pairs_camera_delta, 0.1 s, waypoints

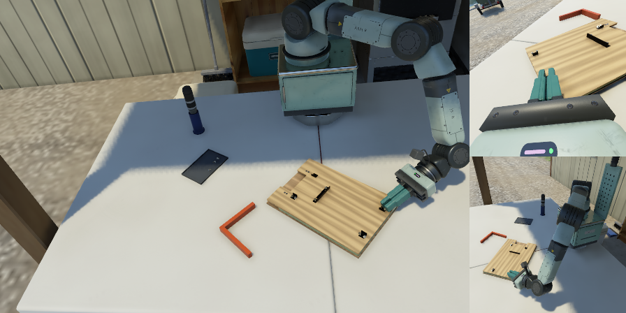R 421 132 1032, -78 63 1, -43 -55 71, 6. Camera 1654, -16 -73 -67

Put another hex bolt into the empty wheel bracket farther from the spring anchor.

rotation rx=-0.1 ry=+0.0 rz=-0.1 grip=+5
